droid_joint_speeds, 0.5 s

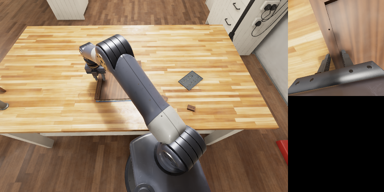R joints -29 68 47 0 64 39, 603 299 792, 0 1 -100, -18 -98 -1, 39. Torso joints 471. Base. Camera 8 140 1480, 50 -11 -86, -22 -98 0

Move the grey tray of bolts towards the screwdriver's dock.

[-0.01, -0.08, 0.03, 0.00, 0.05, 0.03, 0.51, 0.000, 0.000, 0.000, 0.000]
